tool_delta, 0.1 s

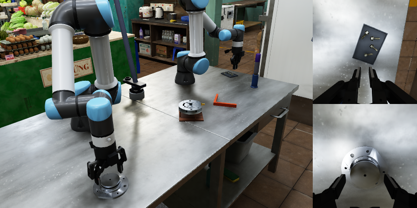R -196 620 709, -1 100 1, 74 0 67, 84. L 570 586 1833, 0 100 0, 71 0 71, 19. Camera 673, -2 43 90, 100 4 0

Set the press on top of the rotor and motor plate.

R500500511500500500500 L500500500
